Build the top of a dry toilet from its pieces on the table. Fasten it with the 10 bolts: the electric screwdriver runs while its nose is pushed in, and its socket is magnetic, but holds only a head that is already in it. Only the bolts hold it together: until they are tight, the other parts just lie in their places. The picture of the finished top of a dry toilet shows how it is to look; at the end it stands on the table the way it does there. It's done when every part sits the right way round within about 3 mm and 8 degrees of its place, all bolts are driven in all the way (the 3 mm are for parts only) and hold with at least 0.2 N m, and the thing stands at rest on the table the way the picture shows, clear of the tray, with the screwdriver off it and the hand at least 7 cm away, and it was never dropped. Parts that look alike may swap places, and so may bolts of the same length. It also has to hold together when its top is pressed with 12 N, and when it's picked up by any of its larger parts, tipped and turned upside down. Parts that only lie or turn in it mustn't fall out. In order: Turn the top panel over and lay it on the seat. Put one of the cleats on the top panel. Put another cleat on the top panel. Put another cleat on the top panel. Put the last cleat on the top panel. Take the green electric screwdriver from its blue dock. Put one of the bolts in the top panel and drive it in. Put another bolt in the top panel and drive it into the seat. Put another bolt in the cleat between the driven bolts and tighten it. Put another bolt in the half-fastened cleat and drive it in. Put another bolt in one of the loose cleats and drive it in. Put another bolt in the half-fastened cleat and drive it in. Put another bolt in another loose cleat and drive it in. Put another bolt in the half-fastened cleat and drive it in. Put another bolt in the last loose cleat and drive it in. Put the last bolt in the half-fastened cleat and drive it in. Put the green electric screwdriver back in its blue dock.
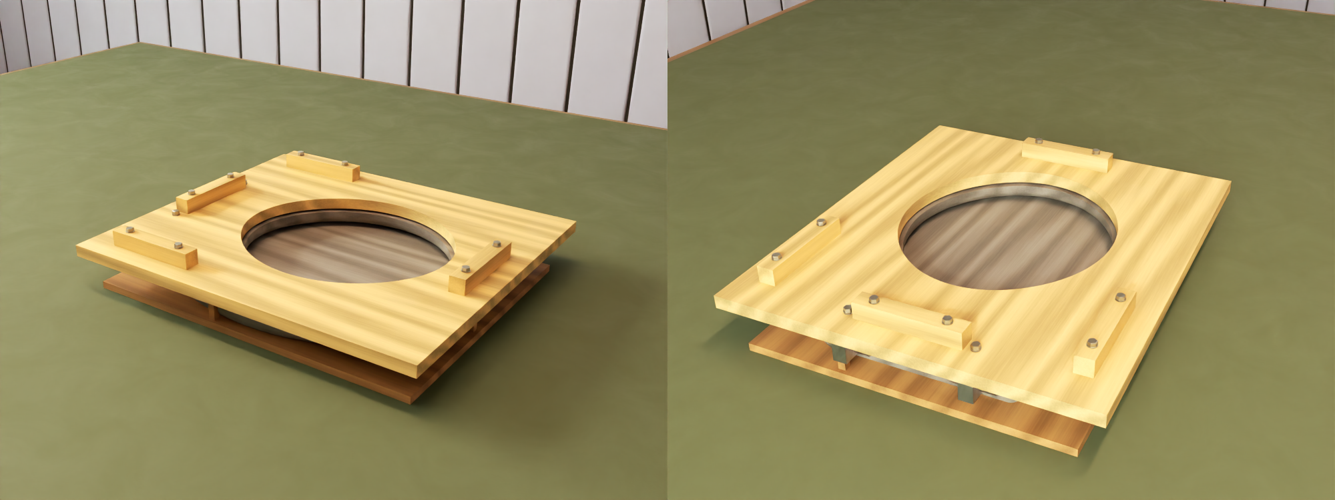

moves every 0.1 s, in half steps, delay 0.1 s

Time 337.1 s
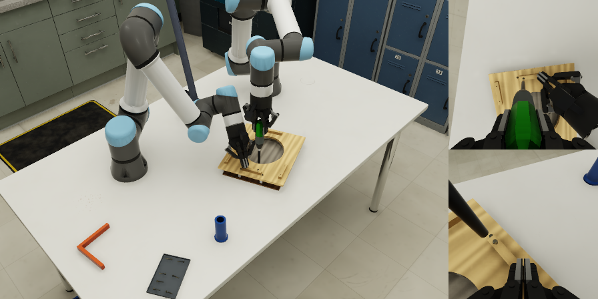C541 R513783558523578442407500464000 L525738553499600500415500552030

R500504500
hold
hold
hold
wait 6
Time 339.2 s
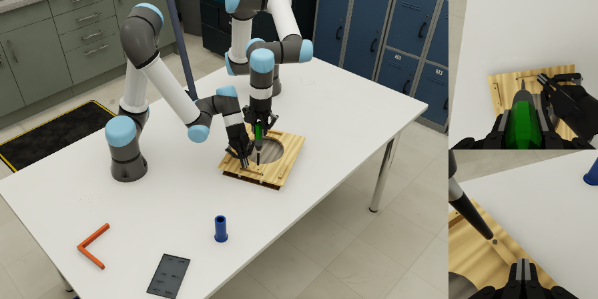C541 R513783558523578442407500464000 L525740553499600499415500552030

L503520499
L502516501
L502512501
L500510500
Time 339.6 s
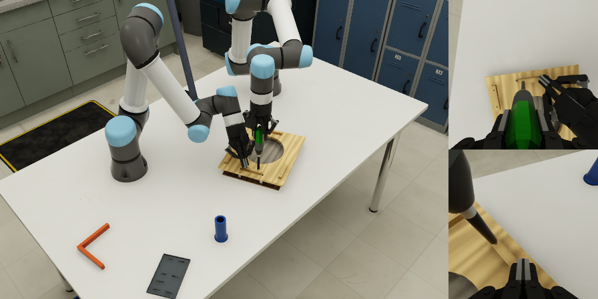C541 R513783558523578442407500464000 L526745553499600499415500553030

L500512500
L498514499
L500512500
L499512502500500500500
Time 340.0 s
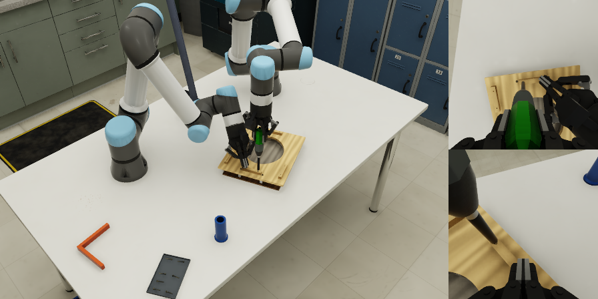C541 R513783558523578442407500464000 L526746552499600499415500552030

L501510503
hold
hold
hold
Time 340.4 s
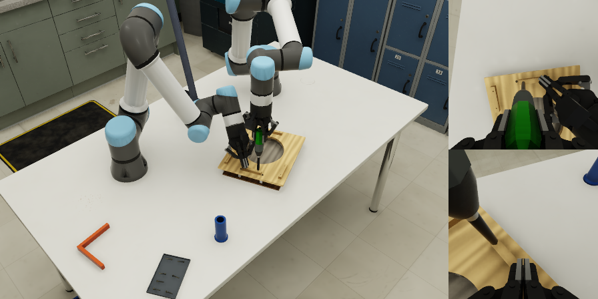C541 R513783558523578442407500464001 L526746552499600499415500552030

hold
hold
hold
hold
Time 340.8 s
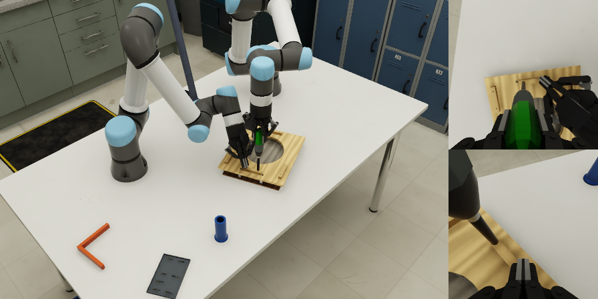C541 R513783558523578442407500464000 L526746552499600499415500552030

hold
hold
hold
hold
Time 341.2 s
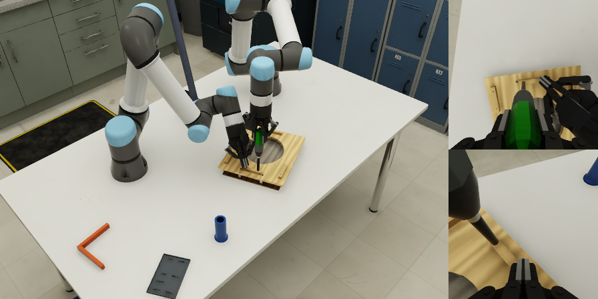C541 R513783558523578442407500464000 L526746552499600499415500552030

hold
hold
hold
hold
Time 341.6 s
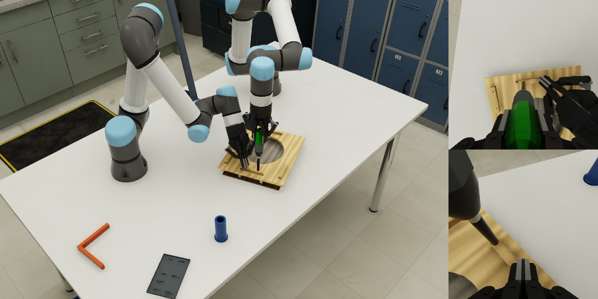C541 R513783558523578442407500464000 L526746552499600499415500552030

hold
hold
hold
hold
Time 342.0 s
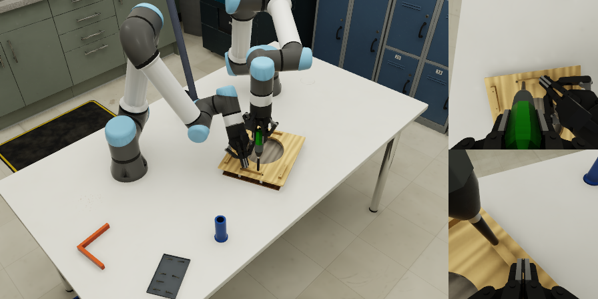C541 R513783558523578442407500464001 L526746552499600499415500552030

hold
hold
hold
hold
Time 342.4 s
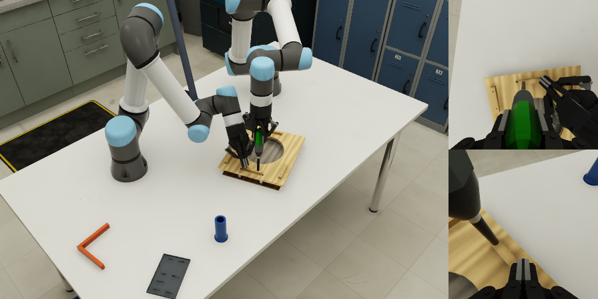C541 R513783558523578442407500464001 L526746552499600499415500552030

hold
hold
hold
hold
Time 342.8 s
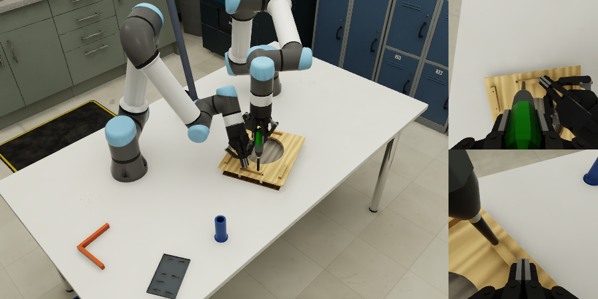C541 R513783558523578442407500464000 L526746552499600499415500552030

L502508501
hold
hold
hold
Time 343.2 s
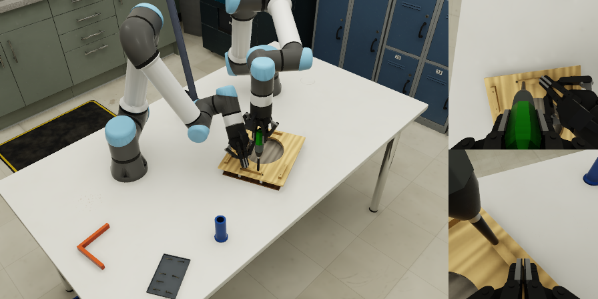C541 R513783558523578442407500464001 L526746552499600499415500552030

hold
hold
L499506502
L499508502
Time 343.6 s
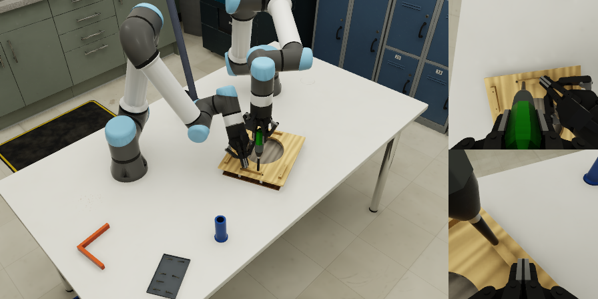C541 R513783558523578442407500464000 L526746552499600499415500552030

hold
L498508499
hold
hold
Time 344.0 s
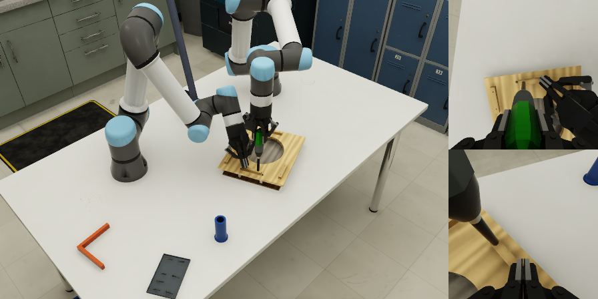C541 R513783558523578442407500464000 L526747552499600499415500552030

hold
hold
hold
hold
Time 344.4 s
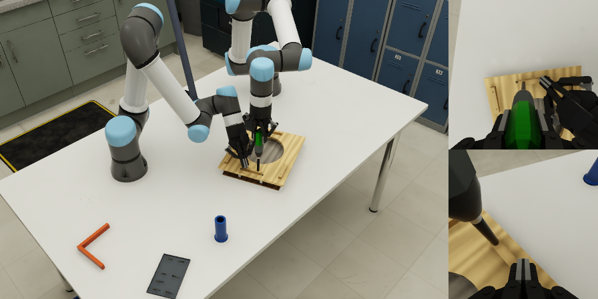C541 R513783558523578442407500464000 L526747552499600499415500552030

L499508502
hold
hold
hold
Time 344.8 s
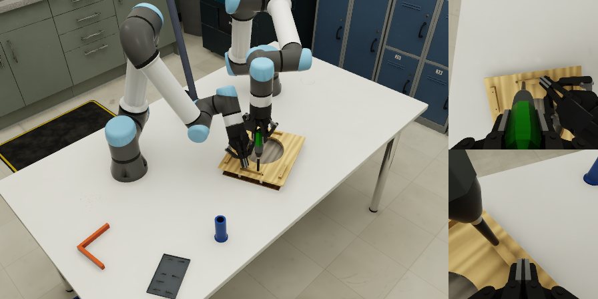C541 R513783558523578442407500464001 L526747552499600498415500552030

hold
hold
hold
hold
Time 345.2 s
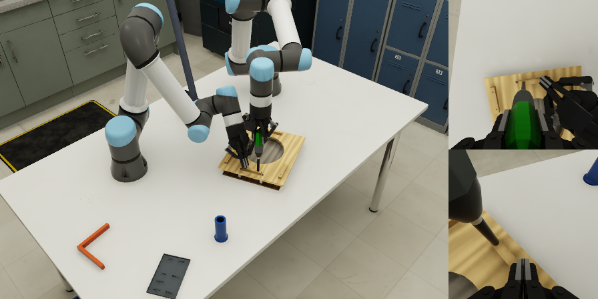C541 R513783558523578442407500464001 L526747552499600498415500552030

hold
hold
hold
hold
